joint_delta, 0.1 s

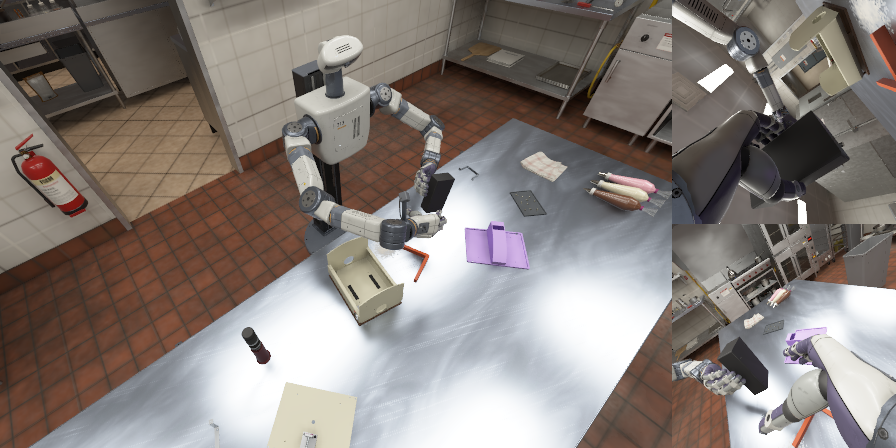R joints 79 25 -49 45 118 -91 3, 641 -121 287, -62 61 -50, 73 68 -7, 95, tips 15 -8 124, 21 101 126, 4 103 125, -12 103 122, -28 102 104. L joints 33 46 -49 119 67 0 -97, 560 49 217, 95 -31 10, 32 93 -18, 69, tips 17 -6 125, 21 -90 125, 4 -90 125, -12 -90 122, -27 -85 109. Torso joints 605. Base. Camera 1060 -757 1075, -54 38 -75, 63 78 -7

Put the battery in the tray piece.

R494503501512500505504499t500500500i500501500m500500500r500499500l500500500 L643528316455472638551485t498459492i500525498m500512498r500506500l500500500 B500500500
